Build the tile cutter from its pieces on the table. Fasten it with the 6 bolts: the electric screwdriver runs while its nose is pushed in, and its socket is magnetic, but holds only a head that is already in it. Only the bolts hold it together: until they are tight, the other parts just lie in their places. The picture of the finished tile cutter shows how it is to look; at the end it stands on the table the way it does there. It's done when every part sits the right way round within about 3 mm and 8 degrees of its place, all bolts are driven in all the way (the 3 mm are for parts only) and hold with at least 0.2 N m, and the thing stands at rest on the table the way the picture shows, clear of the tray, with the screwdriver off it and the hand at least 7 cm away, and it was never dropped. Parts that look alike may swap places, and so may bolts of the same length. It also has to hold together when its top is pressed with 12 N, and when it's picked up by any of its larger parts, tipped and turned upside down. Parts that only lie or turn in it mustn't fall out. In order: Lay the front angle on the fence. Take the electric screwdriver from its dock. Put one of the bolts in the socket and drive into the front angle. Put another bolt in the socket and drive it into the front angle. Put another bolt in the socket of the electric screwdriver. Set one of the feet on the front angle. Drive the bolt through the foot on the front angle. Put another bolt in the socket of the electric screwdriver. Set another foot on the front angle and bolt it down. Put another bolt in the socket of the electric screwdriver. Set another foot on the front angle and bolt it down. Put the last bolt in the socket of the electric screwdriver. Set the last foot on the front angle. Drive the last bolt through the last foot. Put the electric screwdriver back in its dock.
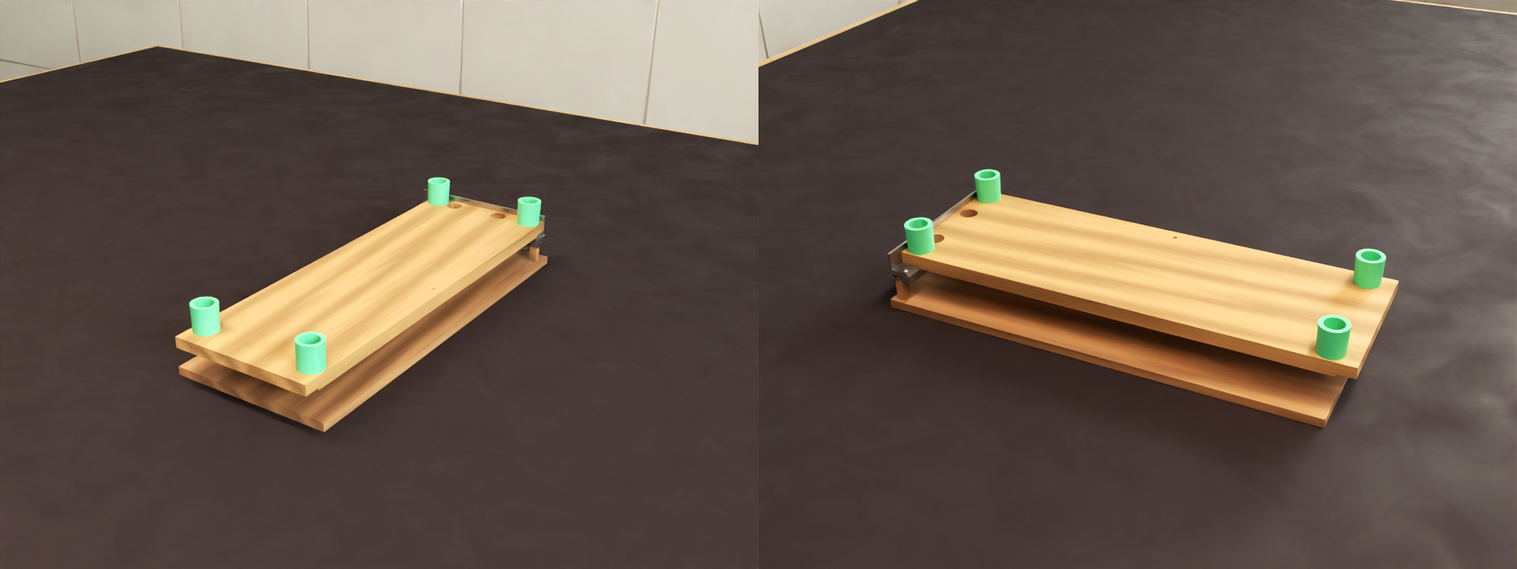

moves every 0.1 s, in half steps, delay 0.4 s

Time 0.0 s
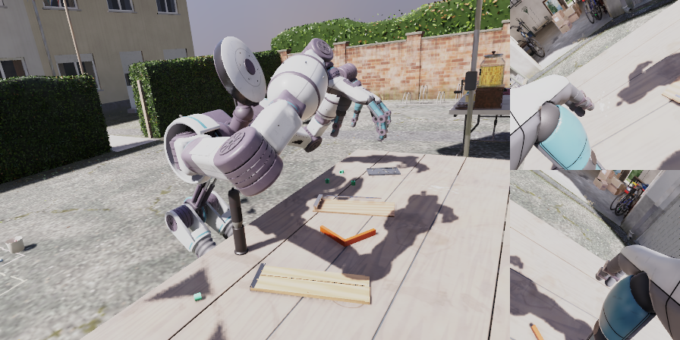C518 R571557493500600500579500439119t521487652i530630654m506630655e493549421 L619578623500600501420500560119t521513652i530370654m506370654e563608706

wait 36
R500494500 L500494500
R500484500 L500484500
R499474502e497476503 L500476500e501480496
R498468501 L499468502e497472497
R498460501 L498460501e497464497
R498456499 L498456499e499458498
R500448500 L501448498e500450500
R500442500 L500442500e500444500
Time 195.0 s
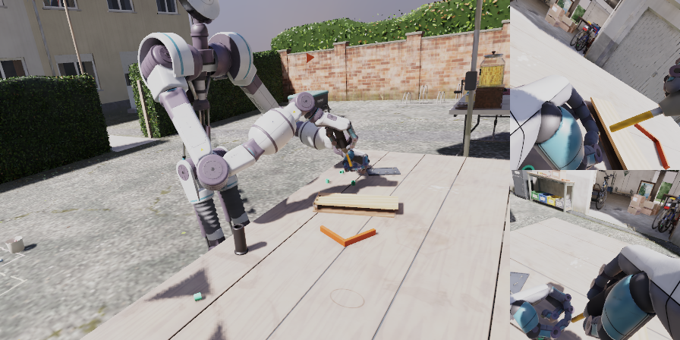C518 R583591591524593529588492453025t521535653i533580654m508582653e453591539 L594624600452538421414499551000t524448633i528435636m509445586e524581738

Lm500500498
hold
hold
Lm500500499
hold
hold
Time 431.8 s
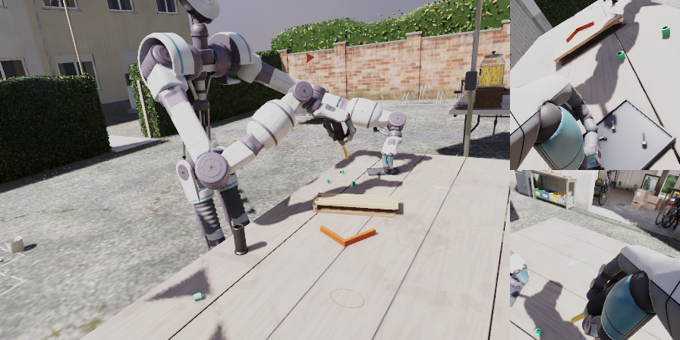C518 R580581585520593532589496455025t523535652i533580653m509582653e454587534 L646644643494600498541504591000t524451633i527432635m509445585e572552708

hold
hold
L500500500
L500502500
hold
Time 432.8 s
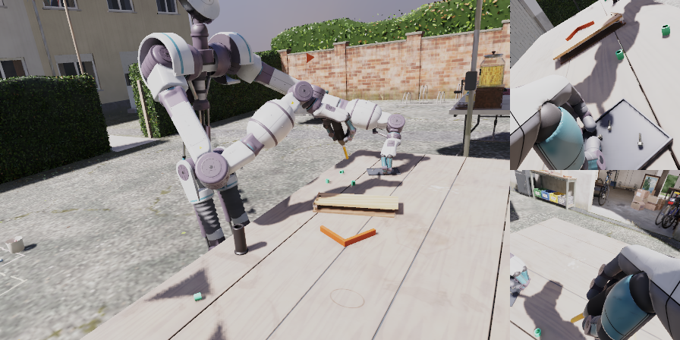C518 R580581585520593532589496455025t523535652i533580653m509582653e454587534 L646646644493600498540505592001t524458633i527426635m508446593e571553708

L500502500t500496498m500500496
Lt500497499i500502499m500500496
L498502499t499503502i499498502m500500503
Lm500500506
L500504500t500500501i500501500m500499504
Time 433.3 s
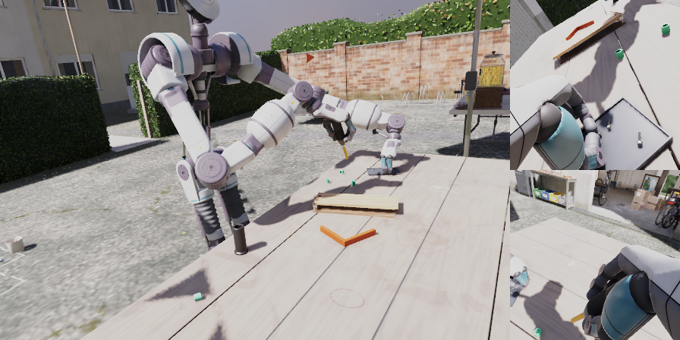C518 R580581585520593532589496455025t523535652i533580653m509582653e454587534 L646646644493600498540505592000t525451632i528431634m509447589e571553707

L500504500t500496499i500503499m500499497
Lm500500496
L500502500i500503499m500500496
Lm500500496
Lt500497499i500503499m500500496
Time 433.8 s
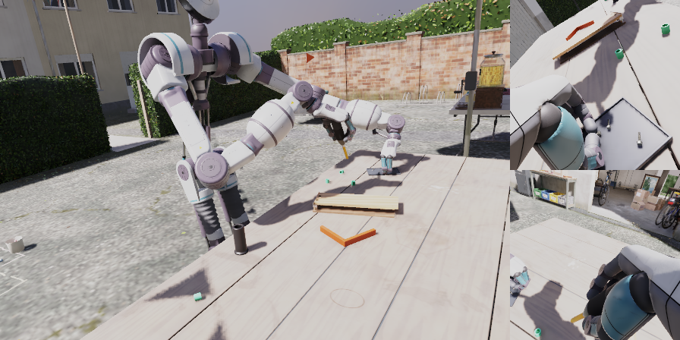C518 R579581585520593532589496455025t523535652i533580653m509582653e454587534 L646646644493600497540505592000t524452632i528432634m509446591e571553707

Lm500500496
Lm500500496
Li501504499m500500496
hold
Lm500499498
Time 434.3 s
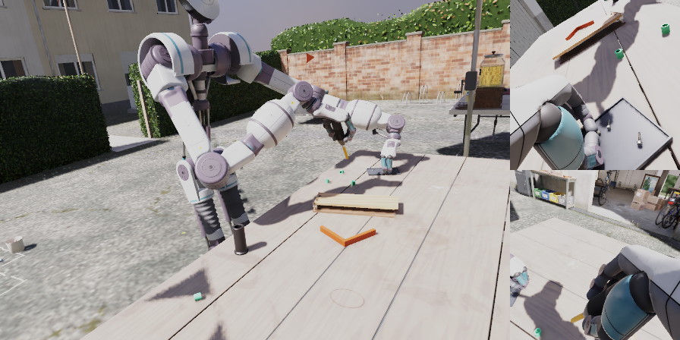C518 R579581585520593532589496455025t523535652i533580653m509582653e454587534 L646646644493600497540505592000t524450632i528433634m509446584e571553707

Lt500499499i500502499
Lm500499501e464566474
Lm500500503
hold
Lt501498500
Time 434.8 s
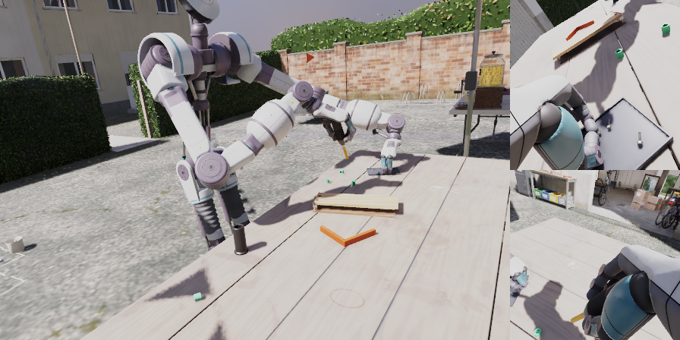C518 R579581585520593532589496455025t523535652i533580653m509582653e454587534 L646646643493600497540505592000t524450632i528434635m509445580e571553707

L500502500502500499500m500500501
Lm500500501
hold
L498492499
L498474499
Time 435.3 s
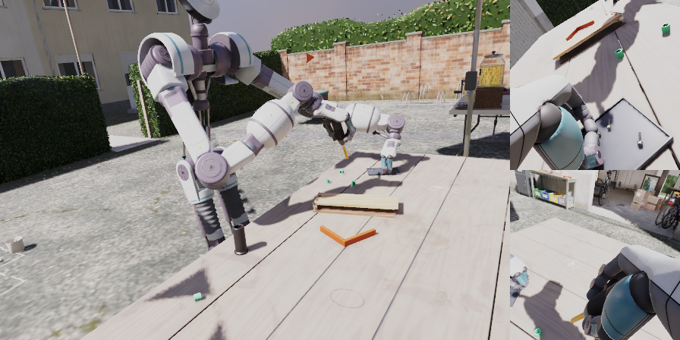C518 R579580585520593532589496455025t523535652i533580653m509582653e454588534 L646646643493600497540505592000t524450632i528434634m509445582e567561704

L493460494501494504500
L483454485501486513500
L471464476501478519500
L466476472502474523500
L465484470502472523500
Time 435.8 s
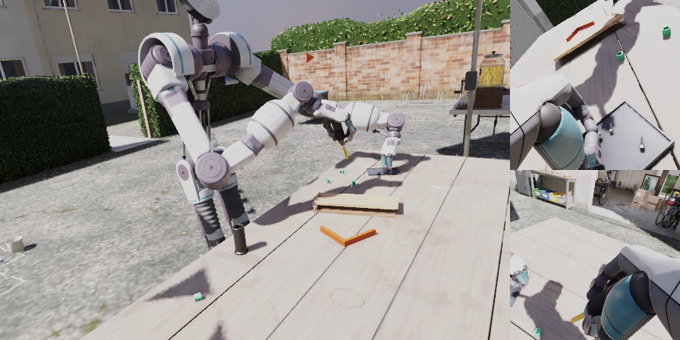C518 R580581585520593532589496455025t523535652i533580653m509582653e454588534 L646643643494600498539504592000t524450632i528434635m509445583e567561706

L467486468502472523500
L467488470500472523500
L465488470499472525500
L465488470499470525500
L466488466500470523500e482508520
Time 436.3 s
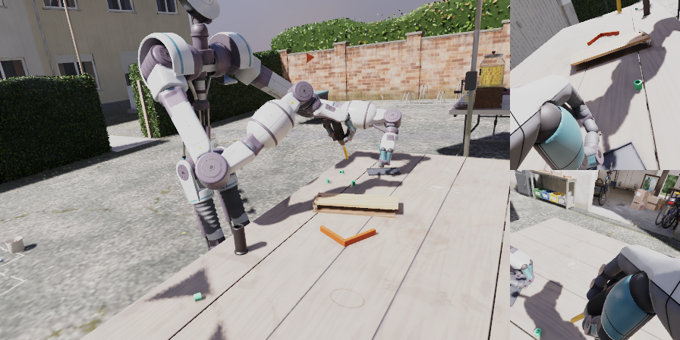C518 R580581585520593532589496455025t523535652i533580653m509582653e454588534 L637635636476597497517507598000t524450632i528434635m509445583e564562711

L465488468500472523500
L464486472498472524500
L462490473496472524500
L462490471494470523500
Rt502526492 L462486471492470523500
